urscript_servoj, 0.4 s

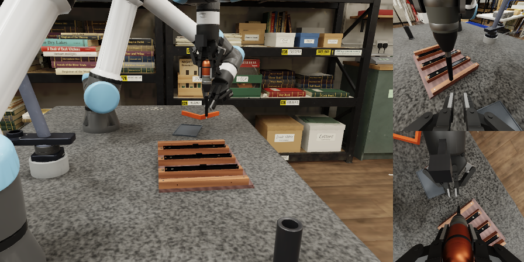R joints 47 35 56 91 90 -6, 471 207 261, 0 -1 -100, 80 -60 1, 34. L joints -15 18 106 78 59 26, 496 273 134, -45 -66 -60, -82 57 -1, 15. Camera 337 -841 379, 9 95 -30, 100 -9 1
servoj([0.8133, 0.6142, 0.9795, 1.5949, 1.5747, -0.1120]) # right
rq_move(153) # right
servoj([-0.2691, 0.3153, 1.8460, 1.3649, 1.0318, 0.4624]) # left
rq_move(210) # left

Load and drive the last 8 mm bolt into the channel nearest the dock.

servoj([0.7433, 0.4809, 1.2071, 1.6888, 1.5703, 0.0175]) # right
rq_move(254) # right
servoj([-0.2525, -0.0694, 2.0551, 1.7272, 1.3493, 0.6807]) # left
rq_move(105) # left
